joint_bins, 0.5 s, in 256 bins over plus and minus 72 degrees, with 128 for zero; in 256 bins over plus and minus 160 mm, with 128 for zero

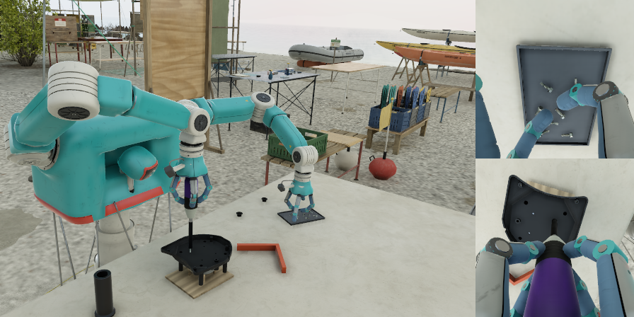R joints 123 36 -97 104 -60 69 120, 373 -26 229, 0 0 -100, -80 60 0, 28, tips 0 -22 120, 21 0 119, 0 19 119, -21 0 120. L joints 59 87 -78 97 -87 65 -137, 421 489 29, -1 -1 -100, -94 -34 1, 11, tips 0 12 111, 96 0 108, 0 -12 111, -96 0 109. Torso joints 382. Base. Camera 1049 -732 675, -57 76 -32, 79 61 5

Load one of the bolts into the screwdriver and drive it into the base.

127 127 127 128 127 127 128 27 128 128 128 128 128 128 128 128 128 128 128 128 128 128 128 128 128 128 128 23 128 128 128 128 128 128 128 128 128 128 128 128 128 128 128 128
